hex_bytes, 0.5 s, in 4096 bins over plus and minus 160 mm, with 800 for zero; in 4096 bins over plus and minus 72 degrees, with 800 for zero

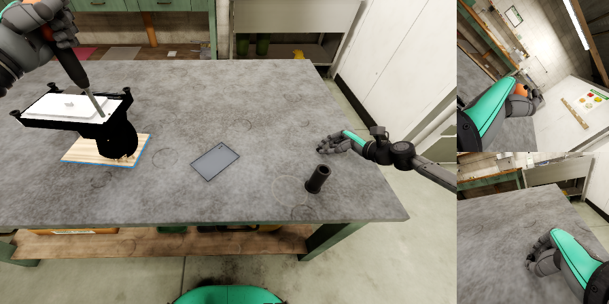R 336 516 451, -70 69 17, 22 0 97, 6, tips 15 32 124, 15 63 125, 6 43 74, -10 40 66, -22 39 59. L -239 90 383, 88 -11 47, 48 11 -87, 0, tips 36 -64 103, 20 -37 69, 5 -35 69, -9 -32 62, -22 -33 59. Base. Camera 531, 0 77 64, 100 0 0

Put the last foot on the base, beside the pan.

800800800800800800FFF80A8467EC80F7B77EE8017FF7F18008007F1800800800800800800800800800FFF8008008008008008008008008008008008007F480B802800800800
